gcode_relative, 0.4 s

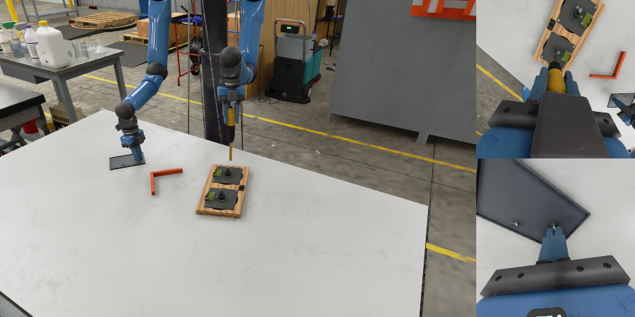R 533 -257 16, 4 9 -99, -93 36 -1, 2. L 597 167 258, 24 3 -97, 26 -97 3, 31. Base. Camera 1657 290 791, -83 -8 -55, -9 100 1

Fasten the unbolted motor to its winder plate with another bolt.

T1 G91 G1 X0.4 Y0.0 Z4.9 A0.4 B0.6 C-1.0 S0.0
T2 G91 G1 X-2.9 Y-5.9 Z-0.4 A-1.0 B0.0 C-0.5 S0.0
